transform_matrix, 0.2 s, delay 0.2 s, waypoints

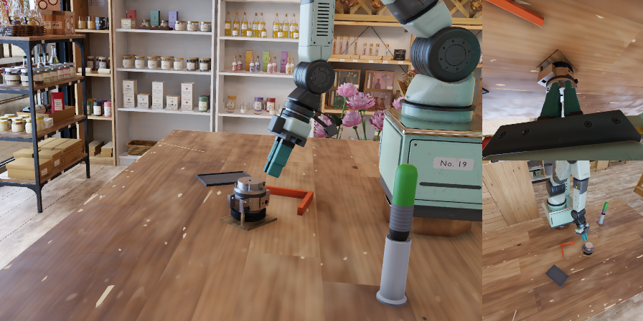R 358 68 119, 34 19 -92, -40 91 4, 11. Camera 312 1167 430, 10 -96 -26, -99 -11 3
matrix: -0.848 -0.402 0.345 0.358 -0.357 0.915 0.188 0.068 -0.391 0.036 -0.920 0.119; gripper: 0.011

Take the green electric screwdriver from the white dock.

matrix: -0.885 -0.398 0.243 0.364 -0.380 0.917 0.118 0.140 -0.270 0.012 -0.963 0.180; gripper: 0.049
